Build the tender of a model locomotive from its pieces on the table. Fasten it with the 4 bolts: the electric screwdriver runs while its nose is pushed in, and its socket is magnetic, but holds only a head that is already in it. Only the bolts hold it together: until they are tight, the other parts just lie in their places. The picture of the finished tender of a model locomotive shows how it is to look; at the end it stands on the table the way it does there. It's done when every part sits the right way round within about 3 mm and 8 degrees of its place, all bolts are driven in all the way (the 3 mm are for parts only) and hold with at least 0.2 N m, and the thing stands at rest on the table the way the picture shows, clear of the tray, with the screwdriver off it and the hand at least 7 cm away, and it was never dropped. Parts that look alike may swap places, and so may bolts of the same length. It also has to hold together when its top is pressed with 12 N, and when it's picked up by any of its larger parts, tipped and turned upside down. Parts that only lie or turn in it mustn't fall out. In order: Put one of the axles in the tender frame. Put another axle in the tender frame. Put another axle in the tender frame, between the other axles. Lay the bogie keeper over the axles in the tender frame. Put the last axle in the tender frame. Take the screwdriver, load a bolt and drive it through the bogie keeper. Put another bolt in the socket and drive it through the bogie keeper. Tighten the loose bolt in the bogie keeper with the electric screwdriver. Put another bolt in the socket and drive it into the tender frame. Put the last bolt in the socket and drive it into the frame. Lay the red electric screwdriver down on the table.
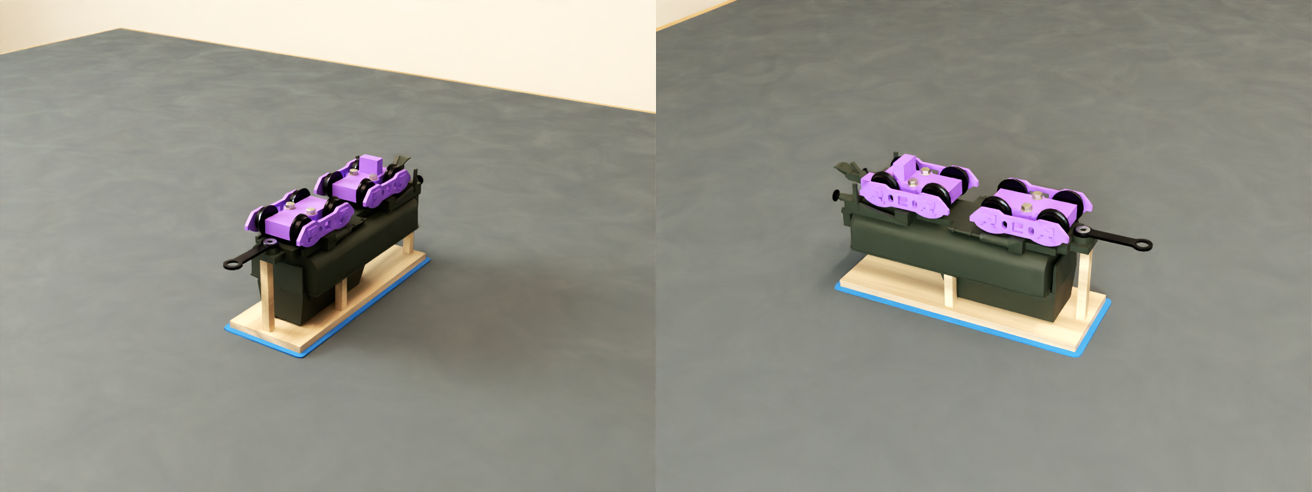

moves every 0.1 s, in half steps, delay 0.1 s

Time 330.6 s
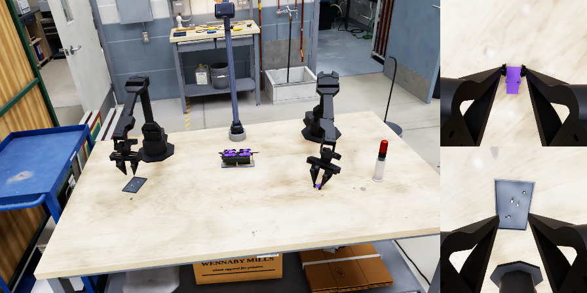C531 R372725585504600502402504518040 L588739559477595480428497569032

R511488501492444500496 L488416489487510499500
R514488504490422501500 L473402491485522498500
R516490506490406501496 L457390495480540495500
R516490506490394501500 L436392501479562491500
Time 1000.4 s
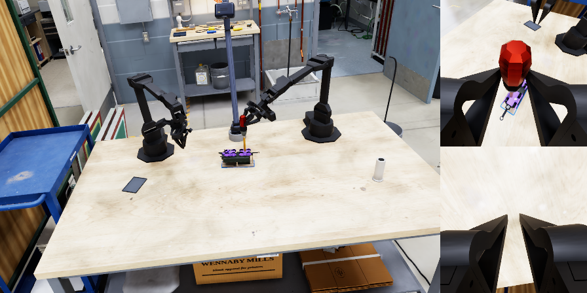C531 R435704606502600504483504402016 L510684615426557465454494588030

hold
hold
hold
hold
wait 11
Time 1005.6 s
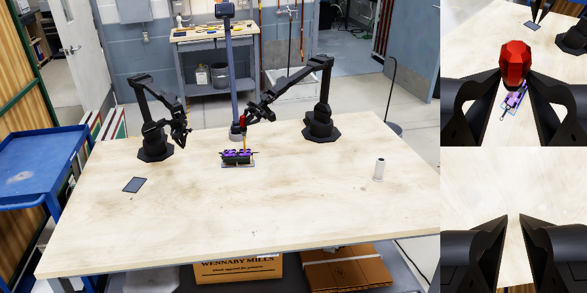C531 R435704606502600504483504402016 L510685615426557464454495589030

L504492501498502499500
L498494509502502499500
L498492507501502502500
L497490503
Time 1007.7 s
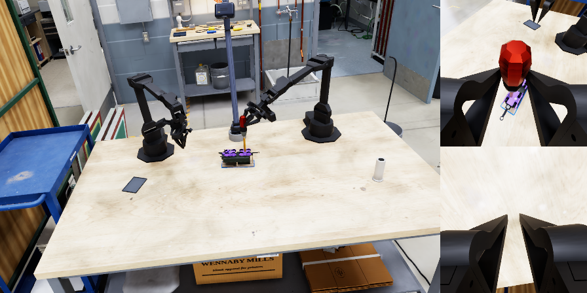C531 R435704606502600504483504402016 L510685615426557465454495589030

L501516502
hold
L501516502
L501518502
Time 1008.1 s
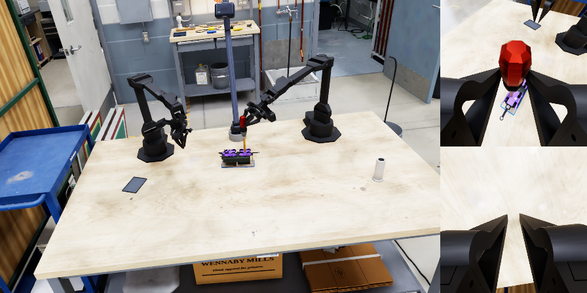C531 R435704606502600504483504402016 L509685615426557465454495589030

hold
L501520502502502493500
hold
L503522503
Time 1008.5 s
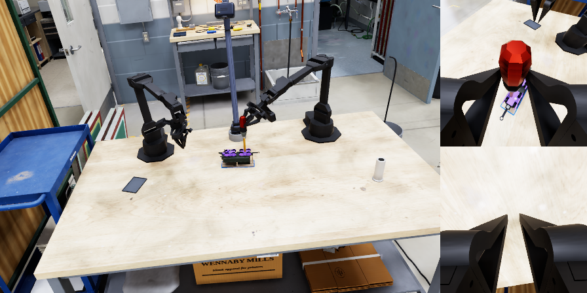C531 R435704606502600504483504402016 L509685615426557465454495589030

hold
L503522503
L503522503502502493500
L503524503
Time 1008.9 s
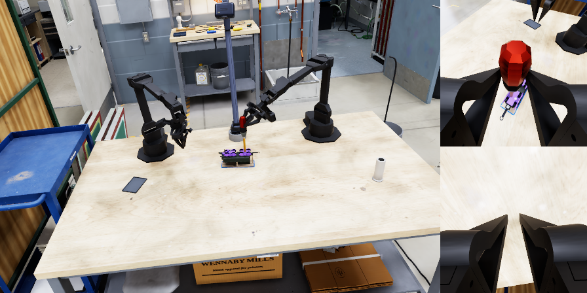C531 R435704606502600504483504402016 L509686615426557465454495589030

hold
L503526503
L503526503502502491500
hold
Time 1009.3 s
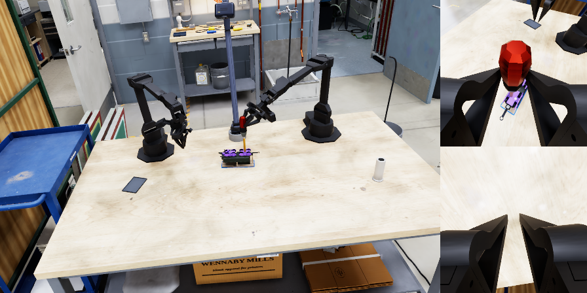C531 R435704606502600504483504402016 L509686615426558465454495589030

L505526503
L505526503
hold
hold
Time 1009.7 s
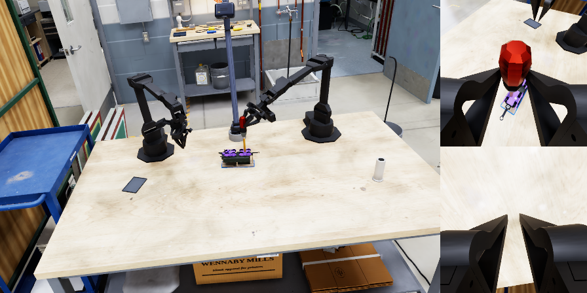C531 R435704606502600504483504402016 L509686615426558465454495589030

L504526501504502491500
hold
hold
hold
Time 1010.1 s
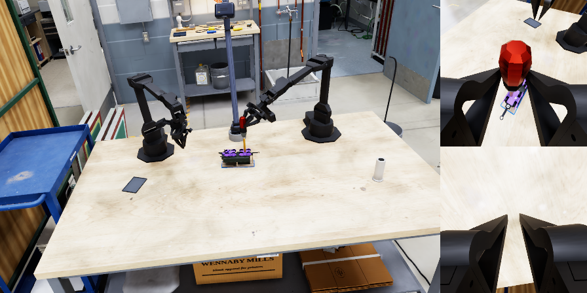C531 R435704606502600504483504402016 L509686615427558465454496589030

L504524501
hold
hold
hold
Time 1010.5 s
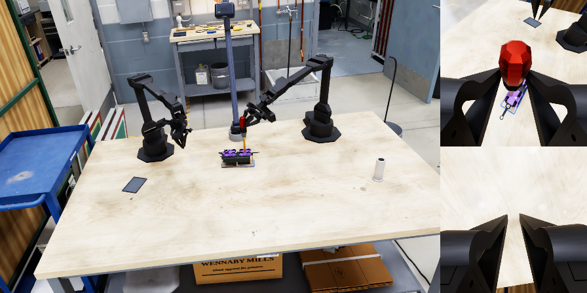C531 R435704606502600504483504402016 L509686615427558465454496589030

hold
hold
hold
hold
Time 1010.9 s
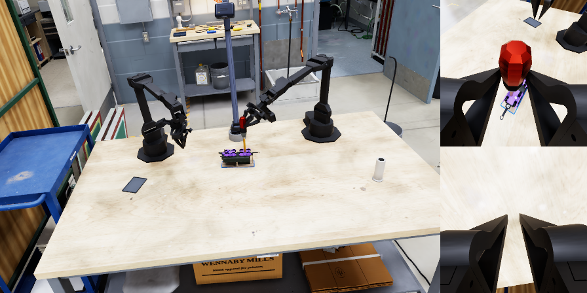C531 R435704606502600504483504402016 L509687615427559465454496589030

hold
hold
hold
hold
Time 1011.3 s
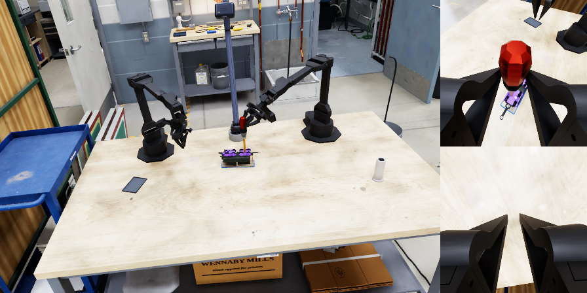C531 R435704606502600504483504402016 L509687615427559465454495589030

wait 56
L502506501499502498500
L500478500497500505500
L499454498494500510500
L499438498493500512500
L499430498
L501422498
